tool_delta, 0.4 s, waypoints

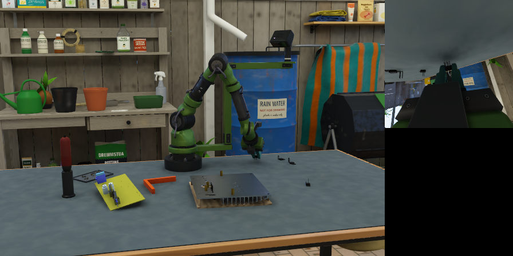R 297 478 1974, 29 70 65, -91 0 41, 16. Camera 510, 0 17 99, 100 1 0

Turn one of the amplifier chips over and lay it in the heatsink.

R496491474486514484498
